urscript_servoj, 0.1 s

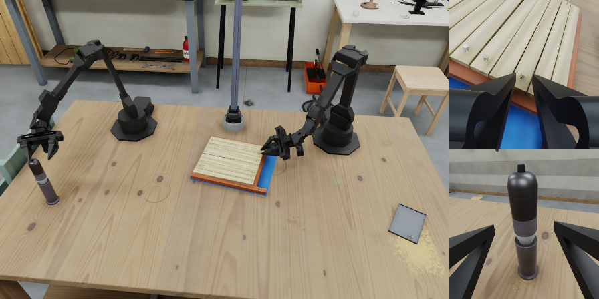R joints -49 11 119 92 64 52, 473 -665 165, 91 33 -26, 34 -94 0, 60. L joints 44 2 144 98 36 -119, 224 144 50, -3 -78 -62, -97 -13 21, 17. Camera 1300 84 1005, -74 -7 -66, -10 100 0
servoj([-0.8551, 0.1989, 2.0693, 1.5992, 1.1253, 0.9146]) # right
rq_move(23) # right
servoj([0.7736, 0.0376, 2.5088, 1.7106, 0.6260, -2.0797]) # left
rq_move(191) # left

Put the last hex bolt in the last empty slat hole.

servoj([0.7652, 0.0193, 2.5128, 1.6825, 0.6296, -2.0568]) # left
rq_move(192) # left
